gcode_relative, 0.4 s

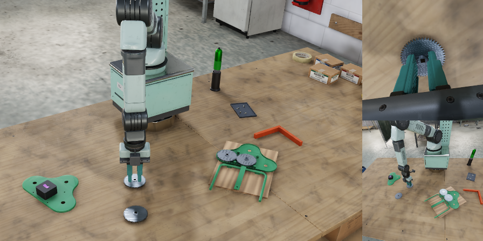R 318 -262 786, 0 0 -100, 47 88 0, 20. Camera 1353 -860 1736, -68 51 -52, 57 82 5

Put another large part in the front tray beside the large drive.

G91 G1 X0.3 Y0.1 Z-1.1 A0.0 B0.0 C0.0 S16.0
